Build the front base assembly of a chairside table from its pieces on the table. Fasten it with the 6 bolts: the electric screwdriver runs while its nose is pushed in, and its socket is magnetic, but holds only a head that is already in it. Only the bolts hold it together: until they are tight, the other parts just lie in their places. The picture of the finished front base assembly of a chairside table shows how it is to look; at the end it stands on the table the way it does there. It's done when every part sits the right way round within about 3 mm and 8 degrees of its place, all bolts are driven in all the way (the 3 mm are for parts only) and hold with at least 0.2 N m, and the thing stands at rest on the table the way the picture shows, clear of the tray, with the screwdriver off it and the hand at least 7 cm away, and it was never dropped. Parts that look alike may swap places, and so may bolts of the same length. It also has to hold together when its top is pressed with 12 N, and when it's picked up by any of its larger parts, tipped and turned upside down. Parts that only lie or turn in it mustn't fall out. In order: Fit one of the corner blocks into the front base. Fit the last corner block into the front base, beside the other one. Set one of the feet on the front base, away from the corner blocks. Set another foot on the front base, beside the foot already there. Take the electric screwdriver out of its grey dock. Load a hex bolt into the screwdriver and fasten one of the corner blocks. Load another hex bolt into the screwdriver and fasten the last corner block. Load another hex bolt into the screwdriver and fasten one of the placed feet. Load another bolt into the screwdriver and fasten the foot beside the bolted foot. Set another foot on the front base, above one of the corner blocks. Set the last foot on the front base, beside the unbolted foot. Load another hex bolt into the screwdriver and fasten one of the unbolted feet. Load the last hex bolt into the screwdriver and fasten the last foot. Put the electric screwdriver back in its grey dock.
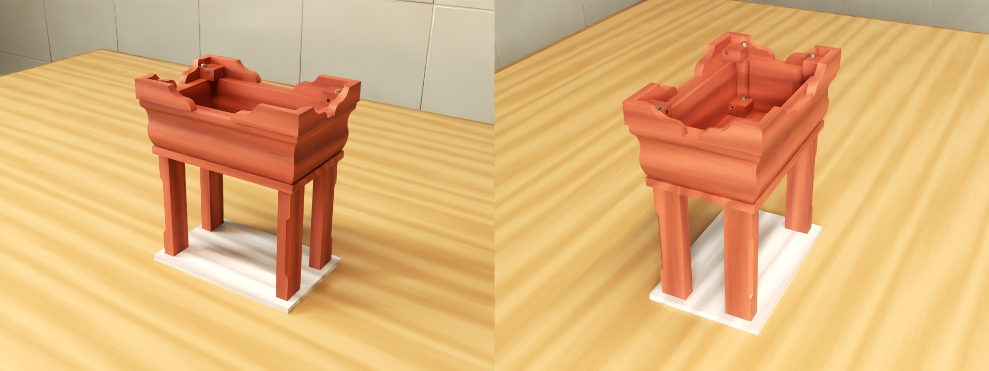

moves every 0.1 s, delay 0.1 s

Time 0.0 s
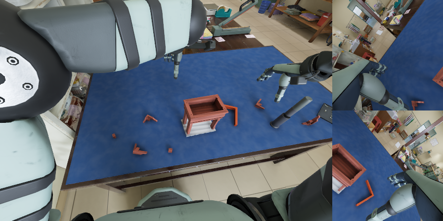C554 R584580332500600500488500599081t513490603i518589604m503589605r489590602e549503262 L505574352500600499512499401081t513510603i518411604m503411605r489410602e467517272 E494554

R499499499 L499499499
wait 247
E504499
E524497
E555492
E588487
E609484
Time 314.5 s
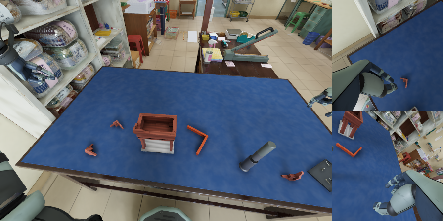C548 R638590333499600499438500579026t513513605i512566606m505536562r492534555e612542259 L384577362572563529566425495000t513468604i514453605m505463562r492466556e407531283 E507548

E545500
E579500
E605500
E617500
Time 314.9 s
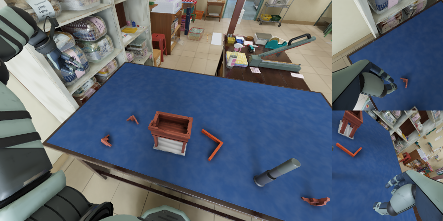C548 R657590301499600499456500590026t513513605i512566606m505536562r492534555e616542234 L415577384577563513564425481000t513468604i514453605m505463562r492466556e420531302 E520548

E609500
E584500
E550500
hold
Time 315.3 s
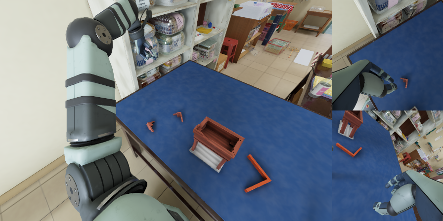C548 R672590227499600500499500600026t513513605i512566606m505536562r492534555e606542184 L489577405575563479550425456000t513468604i514453605m505463562r492466556e459531329 E545548

hold
hold
hold
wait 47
L499502498
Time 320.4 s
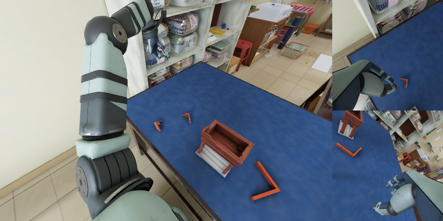C548 R671590218499600500504500600026t513513605i512566606m505536562r492534555e603542179 L498577406574563475547425453000t513468604i514453605m505463562r492466556e464531331 E548548

L499506496500500501500
L499511493501501503500t500504500i500497500
L499517490502503506500t500507500i499493500
L499521487503505510500t500510500i499490500
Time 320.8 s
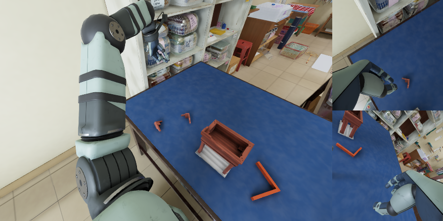C548 R671590218499600500504500600026t513513605i512566606m505536562r492534555e603542179 L498581404571565474549427452000t513470604i514451605m505463562r492466556e463530330 E548548

L500524485504506515500t500511500i499489500
L501527484505508518500t500512500i500489500
L502530482506509520500t500510500i500490500
L502531481506509522500i500494500
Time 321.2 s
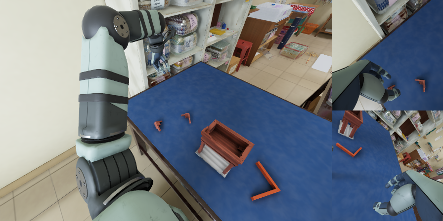C548 R671590218499600500504500600026t513513605i512566606m505536562r492534555e603542179 L498593398551581472559444442019t513483605i513438605m505463563r492466556e467526327 E548548

L501532481506509523500
L500533481506510523500
L500534481506510522500
L500536481506509522500
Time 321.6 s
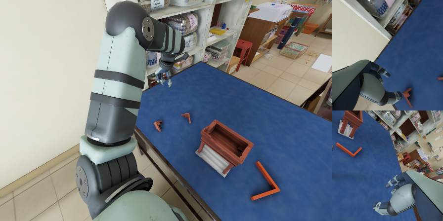C548 R671590218499600500504500600026t513513605i512566606m505536562r492534555e603542179 L497608389516596475564471429026t513487605i513434605m505463563r492466556e480523323 E548548

L500538481507509522500
L499540481506510522500
L498542481506509521500
L497543481506508519500
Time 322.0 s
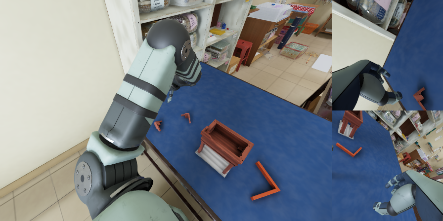C548 R671590218499600500504500600026t513513605i512566606m505536562r492534555e603542179 L496625382479597485558499418026t513487605i513434605m505463563r492466556e499529321 E548548

L495543482505507516500
L494541485503506513500
L493539489502504509500
L494532493502502505500
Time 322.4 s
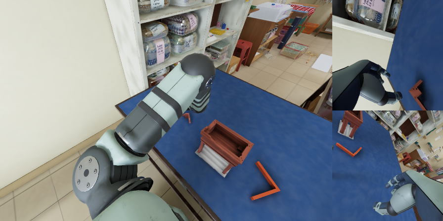C548 R671590218499600500504500600026t513513605i512566606m505536562r492534555e603542179 L494644375456590494547517413026t513487605i513434605m505463563r492466556e515545320 E548548

L495523495
L496514497
hold
hold
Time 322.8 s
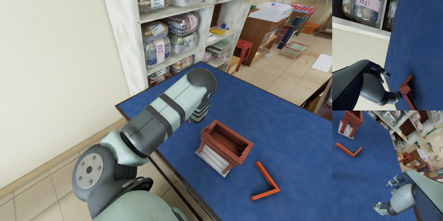C548 R671590218499600500504500600026t513513605i512566606m505536562r492534555e603542179 L492653373454588495546519413026t513487605i513434605m505463563r492466556e519555321 E548548

hold
hold
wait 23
L496504500
L494508500
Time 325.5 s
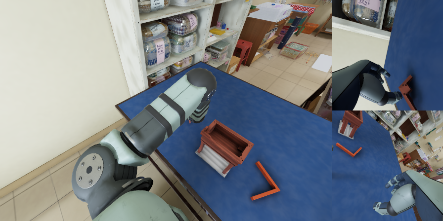C548 R671590218499600500504500600026t513513605i512566606m505536562r492534555e603542179 L492653373454589495546519413026t513487605i513434605m505463563r492466556e519555321 E548548

L492512500
L491513499499501500500
L492513499
L492512499
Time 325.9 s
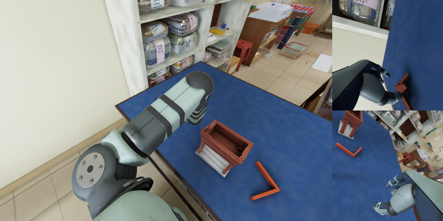C548 R671590218499600500504500600026t513513605i512566606m505536562r492534555e603542179 L490657373454588495545519413026t513487605i513434605m505463563r492466556e518559323 E548548

L493511500
L494510500
L494508499
L495506500
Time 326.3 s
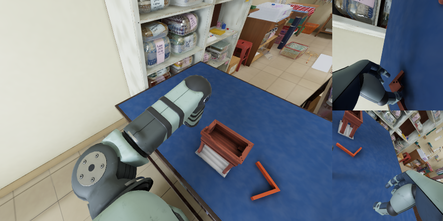C548 R671590218499600500504500600026t513513605i512566606m505536562r492534555e603542179 L487663372453588495545518413026t513487605i513434605m505463563r492466556e518563325 E548548

L496505500
L497504500t500498500i500501500
L498503500t500495500i500504500
Lt500494500i500508500
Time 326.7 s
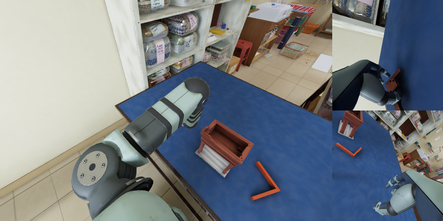C548 R671590218499600500504500600026t513513605i512566606m505536562r492534555e603542179 L486665372454588495545518413026t513487605i513434605m505463563r492466556e518565325 E548548

Lt500495500i500505500
Lt500496500i500505500
Lt500496500i500504500
Lt500499500i500502500
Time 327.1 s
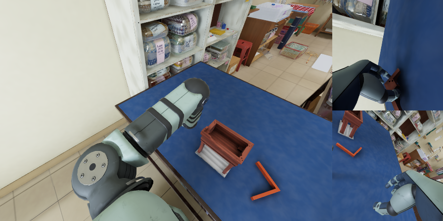C548 R671590218499600500504500600026t513513605i512566606m505536562r492534555e603542179 L486665372454588495545519413016t513481605i513441605m505463562r492466556e518566325 E548548

Lt500489497i501511497m500500499r500500499
Lt502479493i503521492m500500497r500500497
Lt502475491i504525490
Li504523491m500500497
